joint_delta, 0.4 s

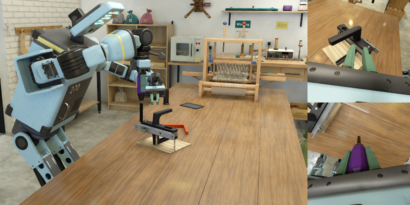R joints 131 42 -84 97 -77 105 27, 505 -223 339, 1 0 -100, 50 -87 1, 34. L joints 67 60 -52 116 -67 37 -54, 472 134 190, 23 -90 -38, -97 -22 -6, 17. Torso joints 417. Base. Camera 906 -1600 637, -24 94 -24, 97 25 1

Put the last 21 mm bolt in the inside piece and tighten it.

R506388497516521469628466 L663598470560250631808500 T494 B500500500
